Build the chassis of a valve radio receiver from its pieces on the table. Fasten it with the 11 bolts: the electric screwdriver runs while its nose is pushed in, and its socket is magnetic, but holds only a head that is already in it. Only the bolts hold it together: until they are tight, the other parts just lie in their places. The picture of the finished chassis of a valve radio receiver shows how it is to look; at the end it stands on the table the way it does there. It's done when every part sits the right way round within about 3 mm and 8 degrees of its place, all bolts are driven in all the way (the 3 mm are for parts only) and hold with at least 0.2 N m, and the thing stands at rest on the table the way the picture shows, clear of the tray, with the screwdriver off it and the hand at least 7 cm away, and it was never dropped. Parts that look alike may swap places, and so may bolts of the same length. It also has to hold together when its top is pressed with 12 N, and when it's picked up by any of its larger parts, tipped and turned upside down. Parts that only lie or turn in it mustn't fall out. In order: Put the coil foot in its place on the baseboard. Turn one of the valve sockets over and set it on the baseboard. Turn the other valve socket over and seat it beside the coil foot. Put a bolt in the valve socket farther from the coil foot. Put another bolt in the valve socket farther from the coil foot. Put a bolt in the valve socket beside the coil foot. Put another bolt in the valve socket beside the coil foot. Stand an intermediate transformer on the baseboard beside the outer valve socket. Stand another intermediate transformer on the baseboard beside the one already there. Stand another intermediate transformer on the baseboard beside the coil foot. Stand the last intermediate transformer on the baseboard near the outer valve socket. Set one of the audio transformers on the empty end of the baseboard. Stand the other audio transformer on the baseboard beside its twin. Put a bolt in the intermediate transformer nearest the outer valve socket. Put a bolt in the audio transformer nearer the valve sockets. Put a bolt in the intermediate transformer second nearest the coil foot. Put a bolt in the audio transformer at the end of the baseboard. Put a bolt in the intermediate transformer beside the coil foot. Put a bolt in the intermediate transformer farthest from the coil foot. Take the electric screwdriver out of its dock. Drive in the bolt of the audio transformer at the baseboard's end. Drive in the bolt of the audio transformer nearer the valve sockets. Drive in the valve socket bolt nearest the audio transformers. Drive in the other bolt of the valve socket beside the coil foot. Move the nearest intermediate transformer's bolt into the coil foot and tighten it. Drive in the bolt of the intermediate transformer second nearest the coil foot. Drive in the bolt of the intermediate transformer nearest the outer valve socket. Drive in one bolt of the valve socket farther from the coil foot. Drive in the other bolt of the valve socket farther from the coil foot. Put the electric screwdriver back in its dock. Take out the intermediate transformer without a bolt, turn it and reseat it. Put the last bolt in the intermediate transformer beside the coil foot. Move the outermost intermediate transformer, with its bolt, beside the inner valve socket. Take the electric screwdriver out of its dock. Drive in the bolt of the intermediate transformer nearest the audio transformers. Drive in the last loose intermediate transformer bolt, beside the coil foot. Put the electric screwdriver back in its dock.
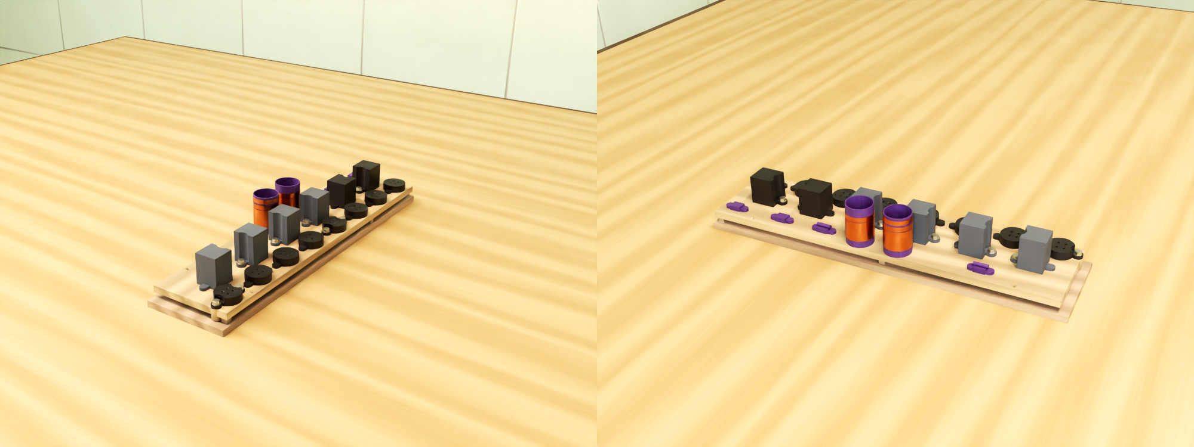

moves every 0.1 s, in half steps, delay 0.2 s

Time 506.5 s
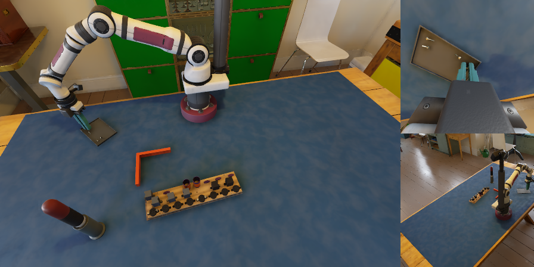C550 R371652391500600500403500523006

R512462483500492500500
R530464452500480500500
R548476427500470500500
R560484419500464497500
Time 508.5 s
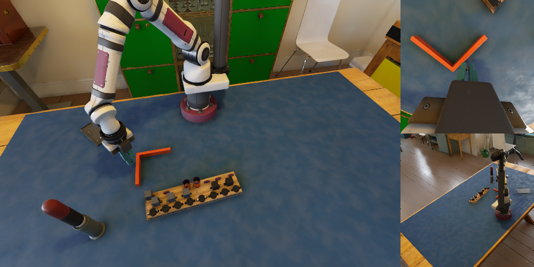C550 R440643340499600500440500420006

R586504491500464497500
R583506497500464497500
R581508501500464497500
R579508505500464497500
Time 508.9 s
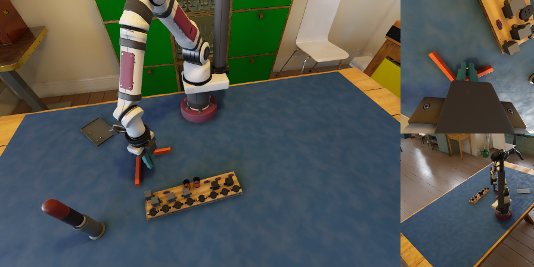C550 R458644338499600501464501407006

R577510509500462497500
R575510513499462498500
R572512516499464498500
R569514518500466497500
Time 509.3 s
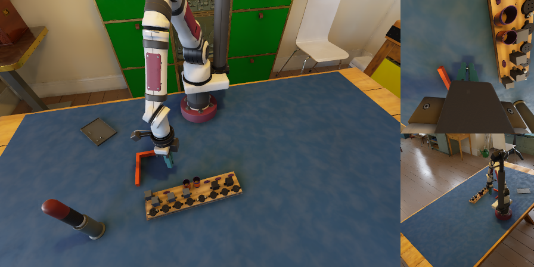C550 R473646339499600501488501401006

R562516519500468497500
R545520517500474497500
R529522513500484497500
R514522507500492497500
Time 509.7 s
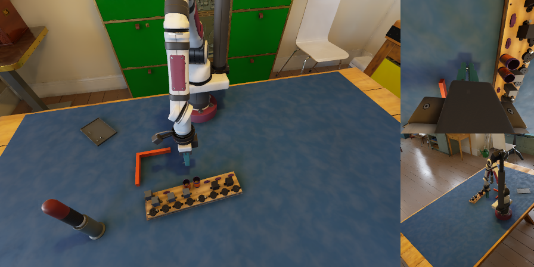C550 R487649344500600500514500401006

R505518503
R500508500500500500500
hold
hold
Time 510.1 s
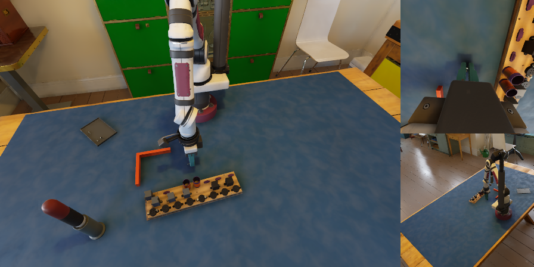C550 R489653345500600500518500402006

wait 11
R500500500500500500514
R500500500500500500506
hold
hold
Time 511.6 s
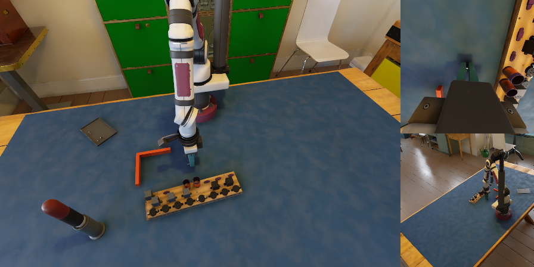C550 R489653345500600501518500402008

hold
hold
hold
R500486500500500503500
R500470500498500507500
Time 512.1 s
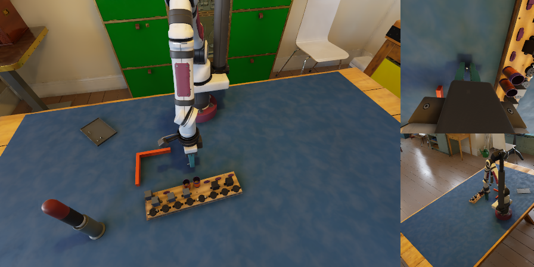C550 R489653345500600501518500402012

R500468500499500514500
R501478502497500521500
R501486502496500527500
R503490500496500529500
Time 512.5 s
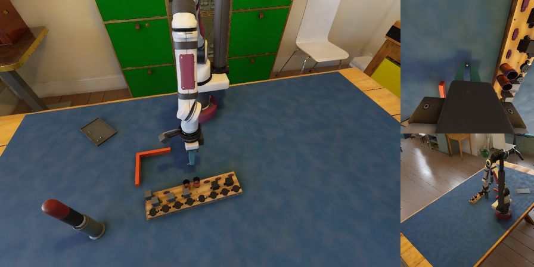C550 R489648345495600500518501402012

R502492499494500531500
R502494499492500535500
R503494500492500538500
R503496500492500538500
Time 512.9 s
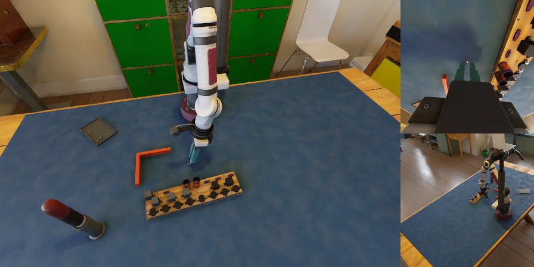C550 R489645345474596496518501402012

R503498500494500536500
R503500500494500536500
R504502502492500535500
R506502501492500535500
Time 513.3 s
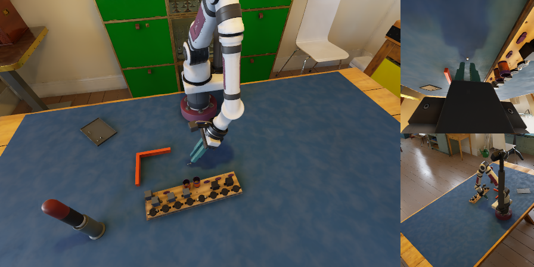C550 R490644345448585491518500402012

R506502501494500536500
R506504501494500536500
R506506501492500535500
R506508501494500534500
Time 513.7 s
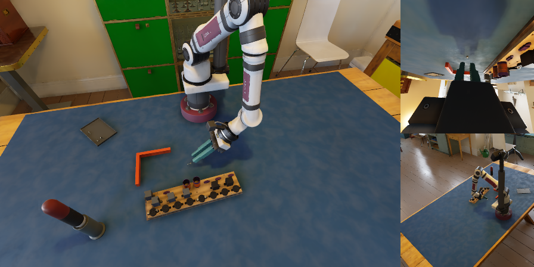C550 R491645345427567487518500402012

R504514502494500528500
R504518502497500521500
R503514500499500511500
hold
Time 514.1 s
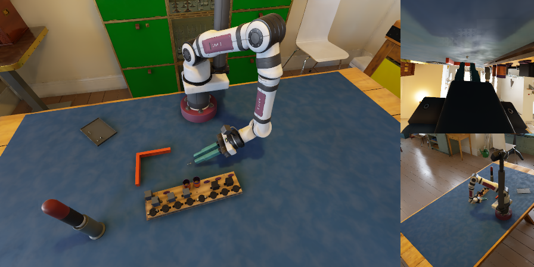C550 R492647345413547484517499402012

hold
hold
hold
hold
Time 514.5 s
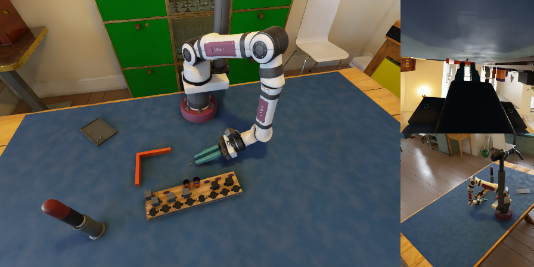C550 R493648345411542484517500402012

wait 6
R498500501500498500500
R494502499500496500500
R492504499500492500500
R489506499500492500500
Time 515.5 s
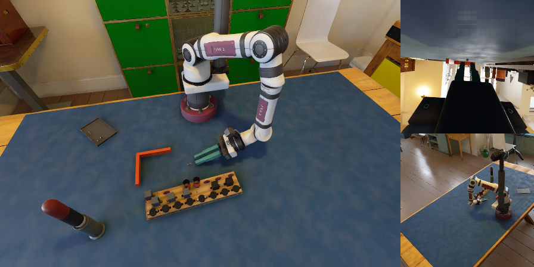C550 R492648345411542483518500402012

R489504499500494500500
R489504499
R490504498
R490504498
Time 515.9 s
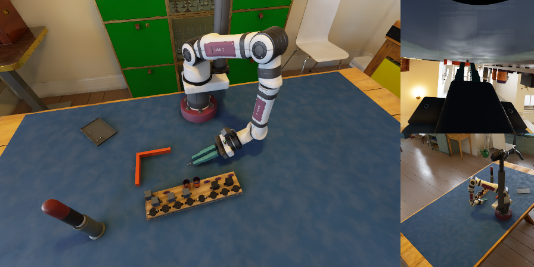C550 R490649345412542479523500403012

R492504496
R492504496
R492504496
R492504499
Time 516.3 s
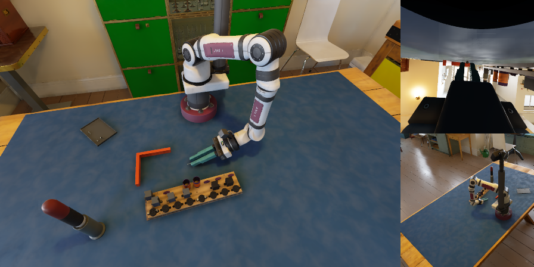C550 R488650344412542479523500403012

R494504499
R496502498
hold
hold
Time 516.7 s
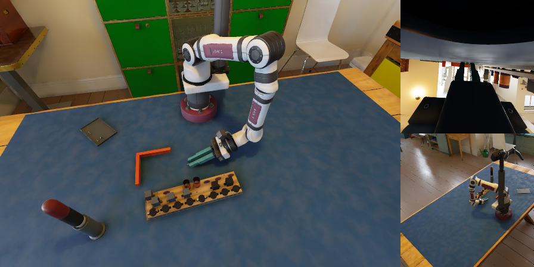C550 R486651344412542479523500403012

R500500500500500500488
hold
hold
hold
hold
